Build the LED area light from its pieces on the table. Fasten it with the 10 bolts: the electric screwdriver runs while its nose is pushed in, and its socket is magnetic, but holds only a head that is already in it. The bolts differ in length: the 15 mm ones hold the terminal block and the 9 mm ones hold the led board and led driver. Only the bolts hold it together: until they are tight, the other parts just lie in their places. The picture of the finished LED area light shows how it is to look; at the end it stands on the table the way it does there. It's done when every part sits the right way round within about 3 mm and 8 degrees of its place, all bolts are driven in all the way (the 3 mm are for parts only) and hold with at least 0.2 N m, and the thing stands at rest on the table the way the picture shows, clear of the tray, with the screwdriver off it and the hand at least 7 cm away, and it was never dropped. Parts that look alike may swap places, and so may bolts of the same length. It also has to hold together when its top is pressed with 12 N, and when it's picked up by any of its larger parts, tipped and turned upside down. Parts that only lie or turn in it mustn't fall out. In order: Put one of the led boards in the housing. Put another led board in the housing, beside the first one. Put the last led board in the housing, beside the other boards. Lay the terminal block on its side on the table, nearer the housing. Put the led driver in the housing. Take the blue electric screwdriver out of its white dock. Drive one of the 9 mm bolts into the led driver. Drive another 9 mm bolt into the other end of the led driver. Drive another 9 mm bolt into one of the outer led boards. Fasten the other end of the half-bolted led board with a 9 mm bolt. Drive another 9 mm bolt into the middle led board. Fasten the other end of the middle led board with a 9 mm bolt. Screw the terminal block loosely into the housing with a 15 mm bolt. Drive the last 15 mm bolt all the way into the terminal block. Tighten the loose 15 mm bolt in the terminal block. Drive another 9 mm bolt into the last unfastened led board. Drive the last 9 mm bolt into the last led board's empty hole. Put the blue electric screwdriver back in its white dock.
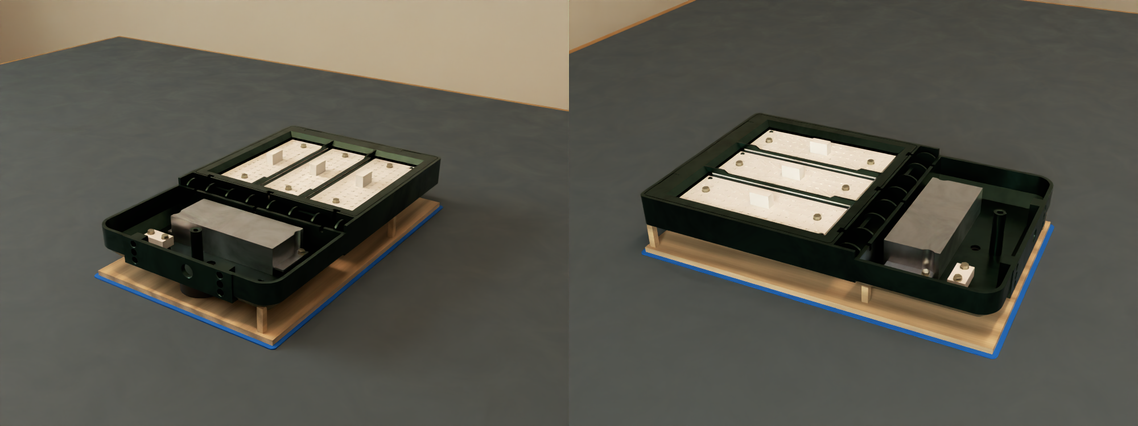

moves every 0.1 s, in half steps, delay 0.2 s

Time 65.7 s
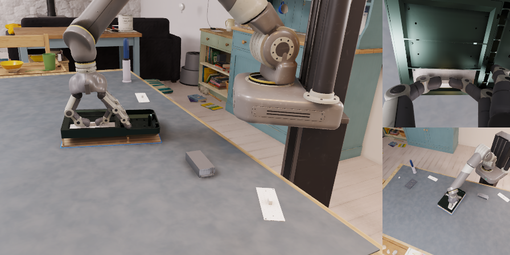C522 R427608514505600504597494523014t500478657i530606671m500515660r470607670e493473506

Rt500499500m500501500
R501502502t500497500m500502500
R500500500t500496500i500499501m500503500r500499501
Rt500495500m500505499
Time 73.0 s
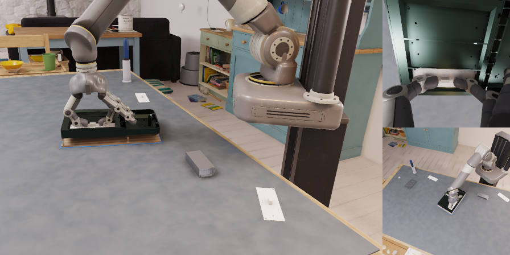C522 R427607514504600504597495523030t500472657i530625657m500525660r470625657e495471507

R508458533500488500500
R513474563500478500500
R519494588500468500500m500501500
R518504601501462498500
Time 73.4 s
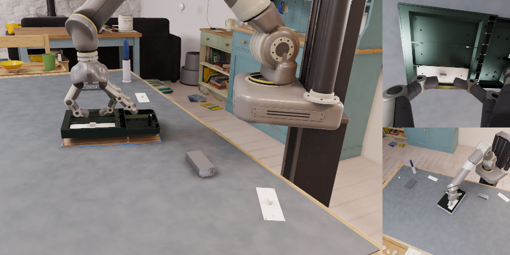C522 R428598519503600504595496530030t500472657i530625657m500525660r470625657e499466511

R518504601501462498500
R518500601500464500500e507496558
R519498603500464500500
R521500602500462500500
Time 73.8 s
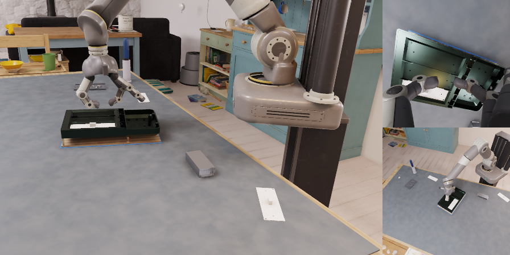C522 R432599541503600505583495555031t500472657i530625657m500526660r470625657e500466523

R520502599500462500500
R520504599502464499500
R520508600502464499500
R520510599500462500500
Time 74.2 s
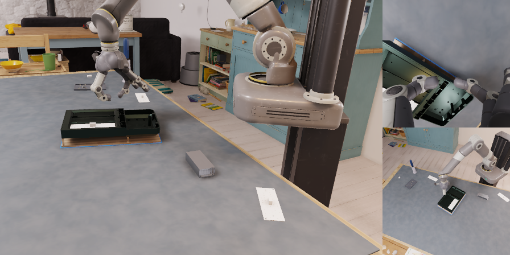C522 R437599565501600505563495577031t500472657i530625657m500526661r470625657e501466534

R519508597500462500500
R518506599502464499500e512514561
R520508599502464499500
R520508600501462502500
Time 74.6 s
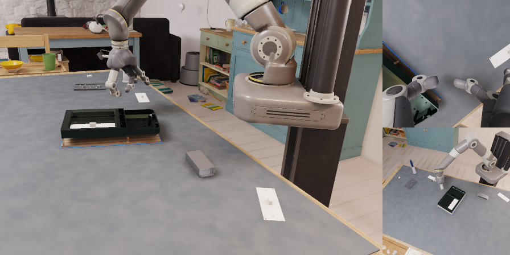C522 R441601587500600506538495592031t500472657i530625657m500526661r470625657e503470548

R520506600501462502500
R522506600500464500500
R522506600500464500500
R520506599502462501500
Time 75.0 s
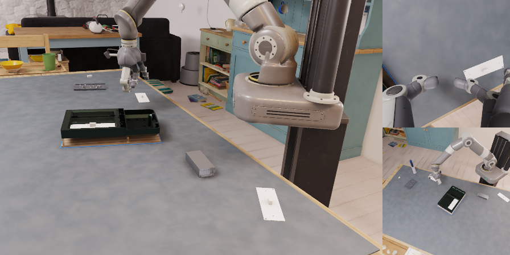C522 R445602610498600506510494599031t500472657i530625657m500526661r470625657e506475561

R519510597502464501500
R515518583501468502500
R512524567501476502500
R507532538502486499500
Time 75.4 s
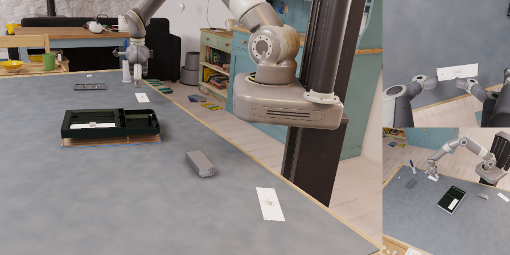C522 R449605632497600505481494598031t500472657i530625657m500526661r470625657e509482574

R502538512
R500528500
R500508500501500502500
hold
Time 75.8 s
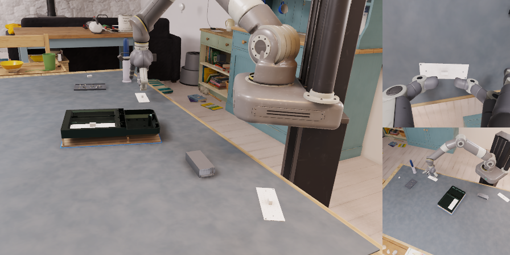C522 R450612640496600505472494596031t500472657i530625657m500526661r470625657e508488578

hold
R499502498
hold
hold
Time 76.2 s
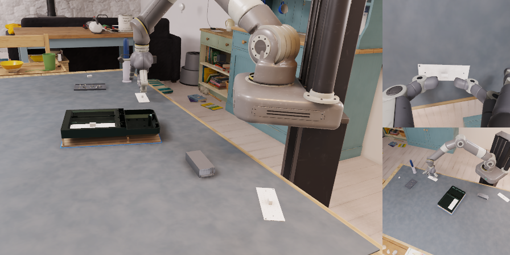C522 R450612640496600505472494596031t500472657i530625657m500526661r470625657e508487578

hold
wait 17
R502512501
R505526503
R503532503
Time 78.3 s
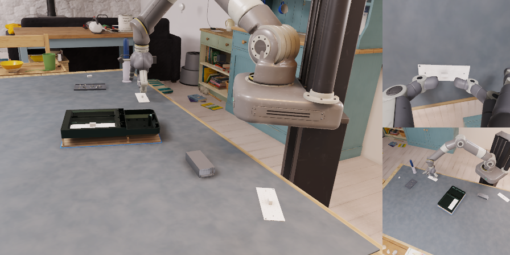C522 R450613640496600505472494596031t500472657i530625657m500526661r470625657e508488579

R501528502
R500522500
R500514500
hold
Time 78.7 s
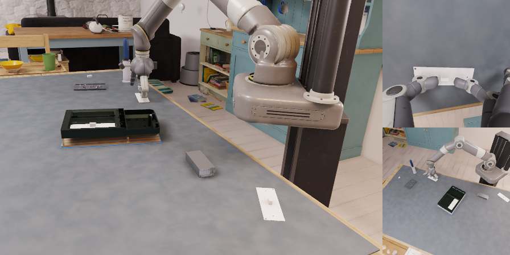C522 R450620640496600505472494596031t500472657i530625657m500526661r470625657e507491580

hold
Rt500503500m500496499
R500500500t500505500m500494499
Rm500495500
Rt500504500m500495500
